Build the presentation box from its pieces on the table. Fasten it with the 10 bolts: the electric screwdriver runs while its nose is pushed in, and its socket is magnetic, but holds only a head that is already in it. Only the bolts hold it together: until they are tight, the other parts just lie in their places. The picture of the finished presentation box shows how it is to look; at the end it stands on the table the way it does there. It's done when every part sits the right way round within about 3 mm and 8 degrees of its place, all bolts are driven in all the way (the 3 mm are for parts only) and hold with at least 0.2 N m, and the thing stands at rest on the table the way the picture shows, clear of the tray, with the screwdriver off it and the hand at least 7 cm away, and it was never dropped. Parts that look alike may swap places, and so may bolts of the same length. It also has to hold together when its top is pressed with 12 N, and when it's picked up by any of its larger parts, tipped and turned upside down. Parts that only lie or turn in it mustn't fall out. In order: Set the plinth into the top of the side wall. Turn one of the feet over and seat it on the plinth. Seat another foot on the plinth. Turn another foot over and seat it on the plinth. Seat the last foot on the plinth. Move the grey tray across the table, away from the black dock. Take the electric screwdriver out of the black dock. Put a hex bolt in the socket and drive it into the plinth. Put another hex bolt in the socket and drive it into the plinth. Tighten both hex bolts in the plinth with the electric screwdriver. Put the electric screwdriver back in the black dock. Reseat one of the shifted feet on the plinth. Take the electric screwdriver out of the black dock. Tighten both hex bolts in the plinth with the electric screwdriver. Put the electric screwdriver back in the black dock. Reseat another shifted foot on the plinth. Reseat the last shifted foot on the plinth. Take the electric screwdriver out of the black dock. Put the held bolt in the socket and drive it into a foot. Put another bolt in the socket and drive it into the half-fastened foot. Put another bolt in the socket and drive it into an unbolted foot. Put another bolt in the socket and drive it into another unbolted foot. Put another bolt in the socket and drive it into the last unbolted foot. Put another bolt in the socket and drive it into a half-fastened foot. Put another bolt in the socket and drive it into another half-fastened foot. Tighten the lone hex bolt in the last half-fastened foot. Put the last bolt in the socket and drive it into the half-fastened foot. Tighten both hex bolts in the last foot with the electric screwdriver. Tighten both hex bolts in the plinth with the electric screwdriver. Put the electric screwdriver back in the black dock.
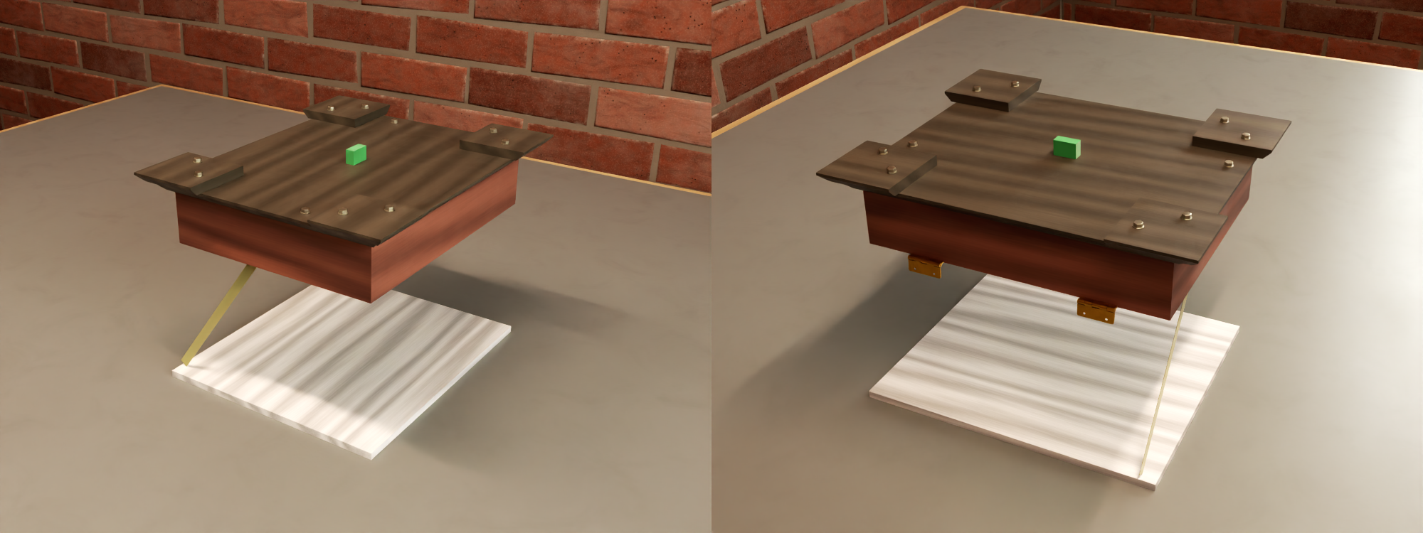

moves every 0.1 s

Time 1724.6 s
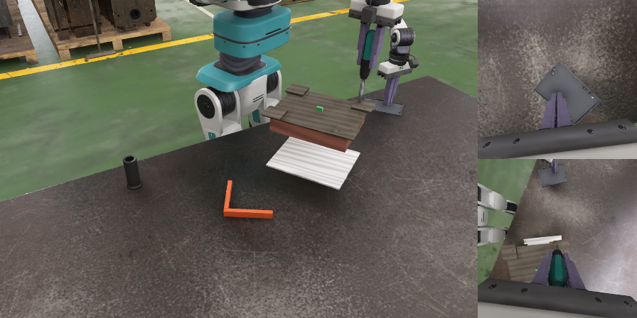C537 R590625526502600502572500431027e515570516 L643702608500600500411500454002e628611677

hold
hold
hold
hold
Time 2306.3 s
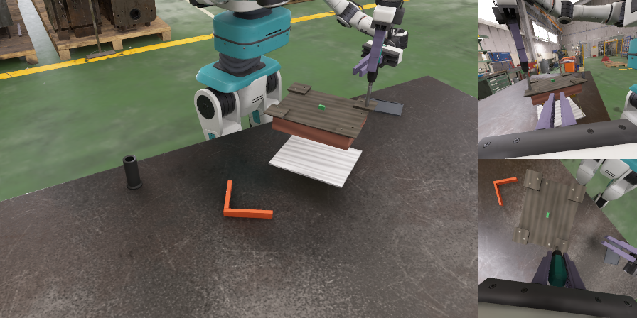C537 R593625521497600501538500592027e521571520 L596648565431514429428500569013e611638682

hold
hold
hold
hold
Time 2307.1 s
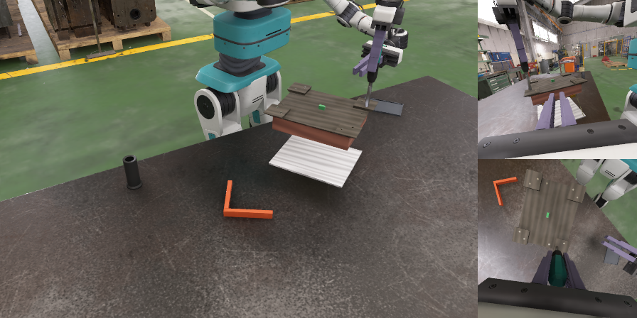C537 R593625521497600502538500592027e521571520 L596648565431514429428500569013e611638682

hold
hold
R499499500
hold
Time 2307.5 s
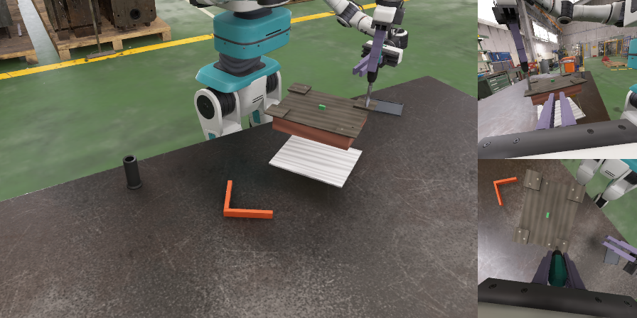C537 R593625521497600501538500592027e521571520 L596648565431514429428500569013e611638682

hold
hold
hold
hold
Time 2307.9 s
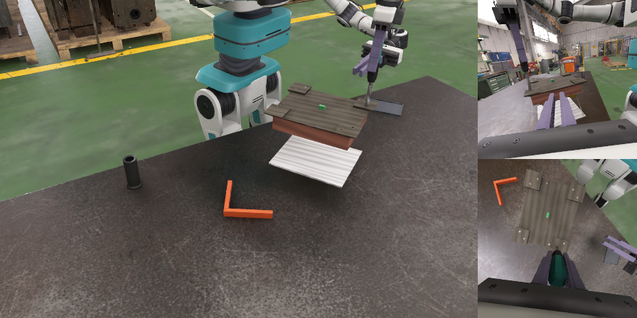C537 R593625521497600502538500592027e521571520 L596648565431514429428500569013e611638682

hold
hold
hold
hold
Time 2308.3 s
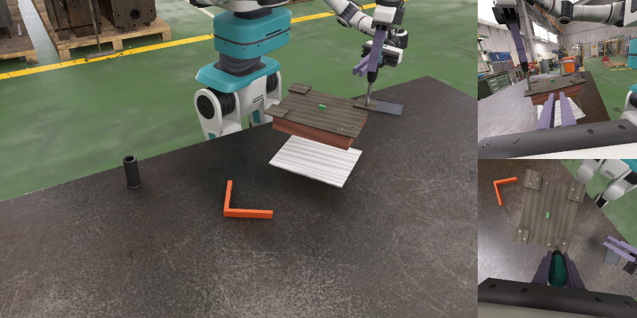C537 R593625521497600501538500592027e521571520 L596648565431514429428500569013e611638682

hold
hold
hold
hold
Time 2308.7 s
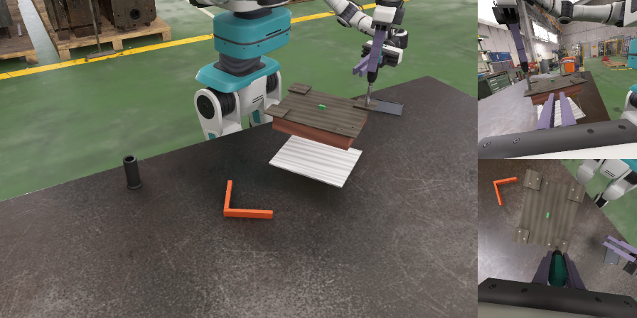C537 R593625521497600502538500592027e521571520 L596648565431514429428500569013e611638682

hold
hold
hold
hold
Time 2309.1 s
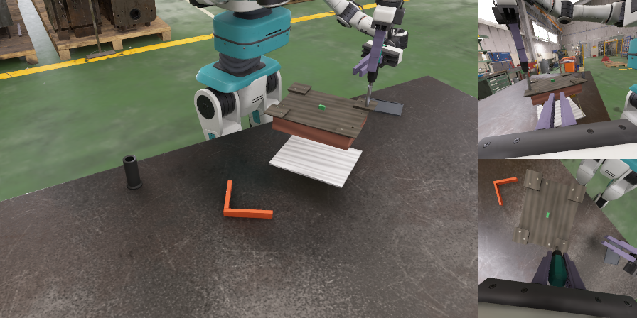C537 R593625521497600501538500592027e521571520 L596648565431514429428500569013e611638682

hold
hold
hold
hold
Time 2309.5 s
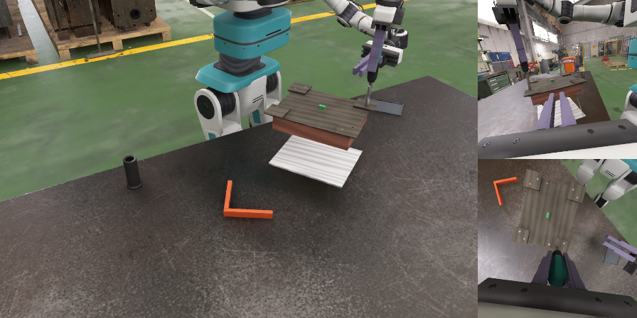C537 R593625521497600501538500592027e521571520 L596648565431514429428500569013e611638682

hold
hold
hold
hold
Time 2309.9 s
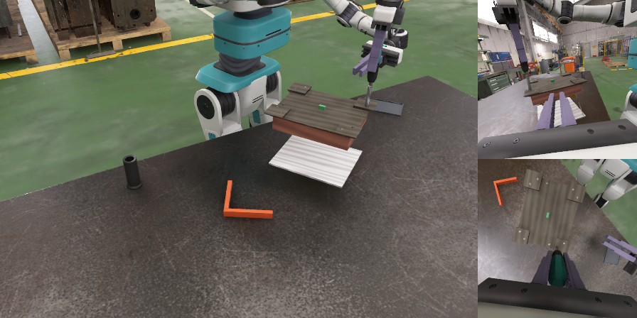C537 R593625521497600501538500592027e521571520 L596648565431514429428500569013e611638682

hold
hold
hold
hold
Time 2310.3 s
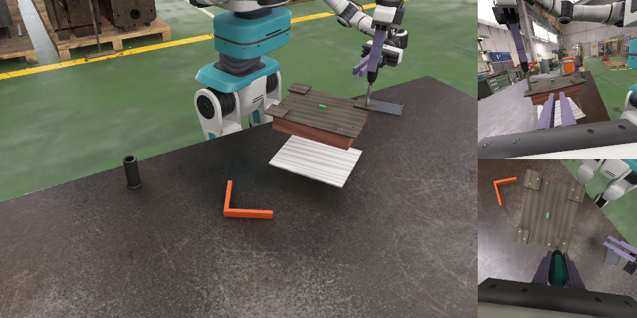C537 R593625521497600501538500592027e521571520 L596648565431514429428500569013e611638682

hold
hold
hold
hold
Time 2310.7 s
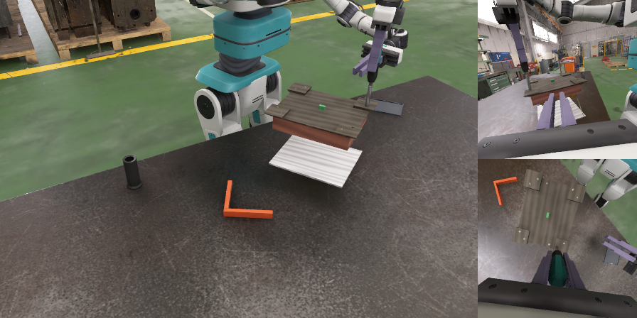C537 R593625521497600501538500592027e521571520 L596648565431514429428500569013e611638682

hold
hold
hold
hold
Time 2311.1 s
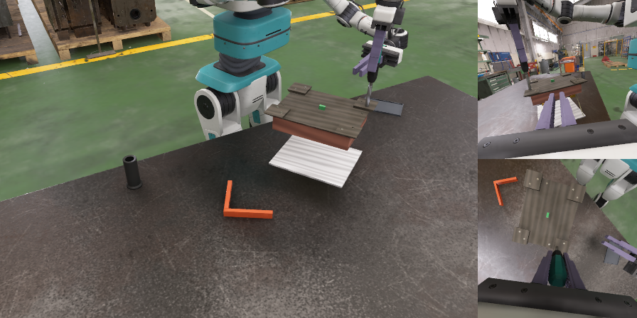C537 R593625521497600501538500592027e521571520 L596648565431514429428500569013e611638682

hold
hold
hold
hold
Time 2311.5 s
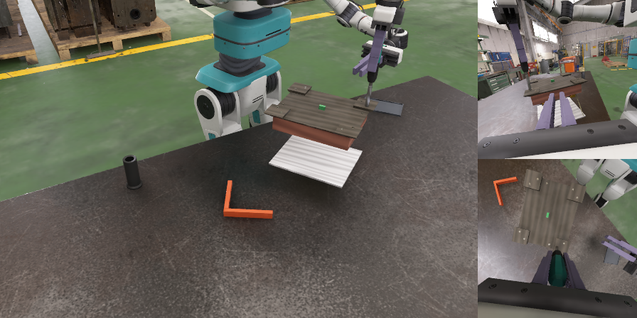C537 R593625521497600501538500592027e521571520 L596648565431514429428500569013e611638682

hold
hold
hold
hold
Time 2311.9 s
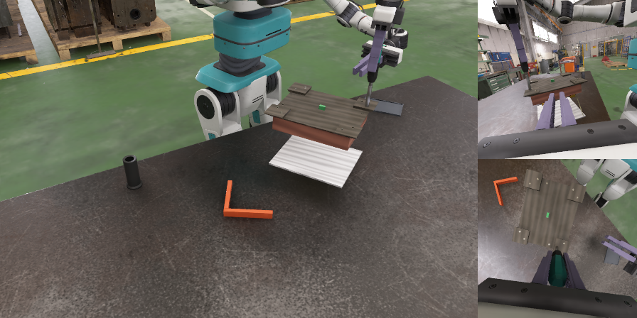C537 R593625521497600501538500592027e521571520 L596648565431514429428500569013e611638682

hold
hold
hold
hold
